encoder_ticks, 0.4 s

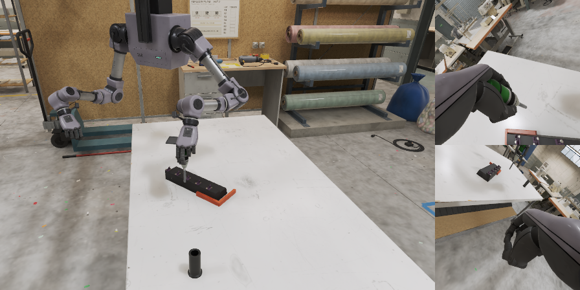R joints 4 12 107 48 -95 -63, 420 -230 142, 0 0 -100, 26 97 0, 0, tips 16 41 108, 21 50 109, 5 44 70, -11 40 62, -27 38 56. L joints -15 44 123 22 -74 41, 406 429 222, -7 -3 -100, -95 -29 8, 28, tips 15 -25 124, 22 -69 125, 5 -69 125, -12 -43 56, -28 -40 50. Torso joints 563. Base. Camera 1281 1074 831, -78 -44 -45, -50 87 2
2089,2190,3265,2595,966,1329,0,16,41,108,21,50,109,5,44,70,-11,40,62,-27,38,56,1877,2544,3443,2298,1211,2509,28,15,-25,124,22,-69,125,5,-69,125,-12,-43,56,-28,-40,50,563,0,0,2048

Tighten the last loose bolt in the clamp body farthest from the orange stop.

2090,2188,3264,2594,966,1328,0,16,42,107,21,49,108,5,44,70,-12,40,62,-27,38,56,1877,2548,3443,2300,1213,2511,14,19,-58,111,20,-49,118,5,-51,117,-12,-43,56,-27,-40,51,563,-74,-88,2025
